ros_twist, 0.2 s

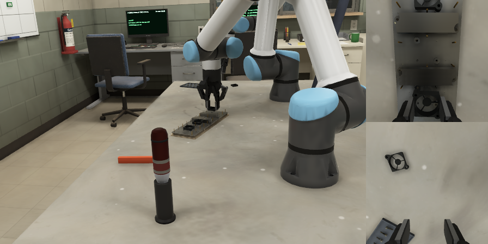R 379 -633 115, 14 5 -99, -24 97 2, 46. L 379 -99 60, 0 -1 -100, 95 -32 0, 32. Camera 209 1367 463, 19 -93 -31, -98 -18 -5

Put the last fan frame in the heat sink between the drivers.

right_twist: {linear: {x: -0.114, y: -0.161, z: -0.092}, angular: {x: -0.14, y: 0.26, z: 0.61}}
right_gripper: {position: 0.046}
left_twist: {linear: {x: 0.000, y: 0.000, z: 0.000}, angular: {x: 0.00, y: 0.00, z: 0.00}}
left_gripper: {position: 0.030}
